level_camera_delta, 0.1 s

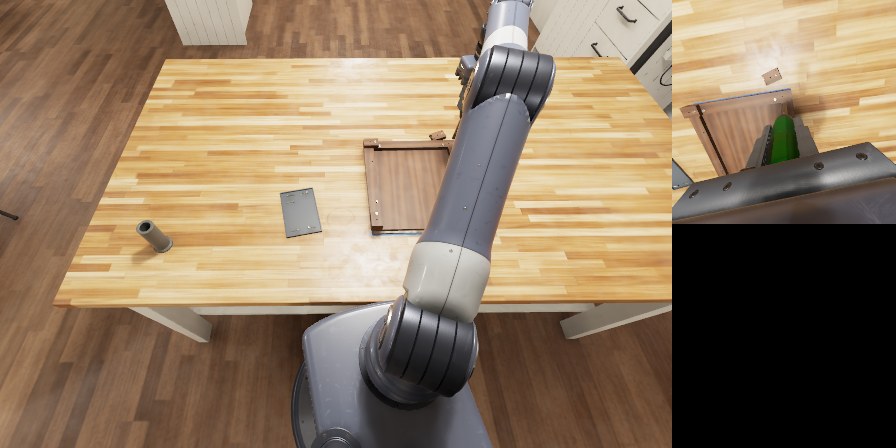R 349 540 694, 0 100 0, 99 0 16, 30. Base. Camera 1481, 0 86 51, 100 0 0

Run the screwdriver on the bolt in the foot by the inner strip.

R499491494500500500470 B500500500
